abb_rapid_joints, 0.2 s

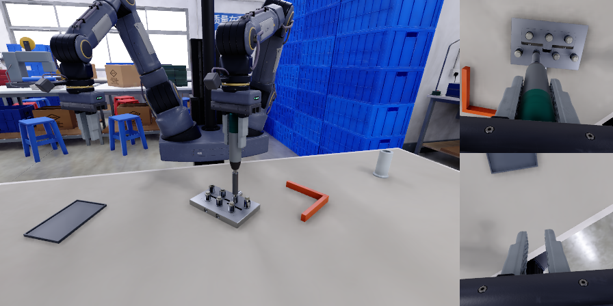R joints 2 3 -24 111 -20 60 13, 332 -400 174, 0 -1 -100, -50 -87 1, 20. L joints -30 48 2 69 -19 74 -13, 518 -26 190, 1 0 -100, -78 -62 -1, 31. Torso joints 449. Base. Camera 1046 -164 369, -91 22 -36, 23 97 0
T_ROB_R: MoveAbsJ [2.2,2.7,-24.2,110.5,-19.8,59.7,12.8], vmax, fine, tool0;
T_ROB_R: g_MoveTo 19.6;
T_ROB_L: MoveAbsJ [-30.1,48.0,1.6,68.8,-19.5,74.4,-13.2], vmax, fine, tool0;
T_ROB_L: g_MoveTo 30.8;
Set_torso [448.9];
Set_base [0.0,0.0,0.0];

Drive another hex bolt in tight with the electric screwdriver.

T_ROB_L: MoveAbsJ [-29.8,48.3,1.7,69.0,-19.2,74.1,-13.3], vmax, fine, tool0;
T_ROB_L: g_MoveTo 0.0;
Set_base [-0.1,0.0,0.0];
